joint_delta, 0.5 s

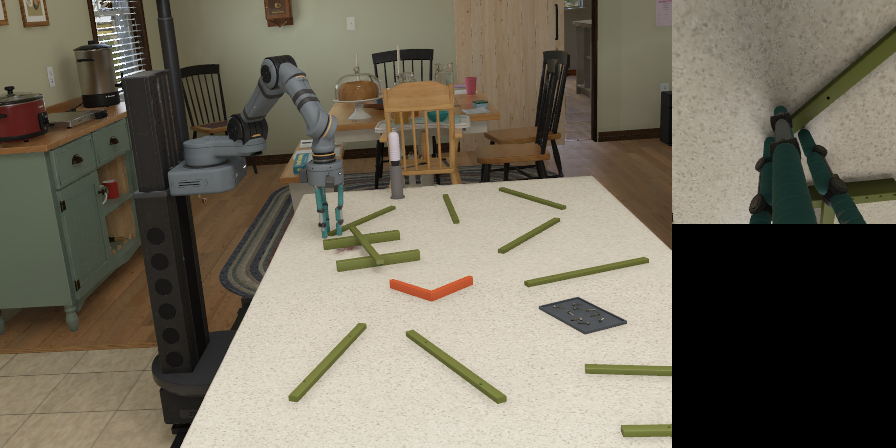R joints 12 38 44 91 -14 52 152, 480 -350 15, -1 0 -100, 57 82 -1, 34. Torso joints 652. Base. Camera 715 -2474 631, -10 96 -27, 99 8 -8

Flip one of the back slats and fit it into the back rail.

R506492480498492527479512
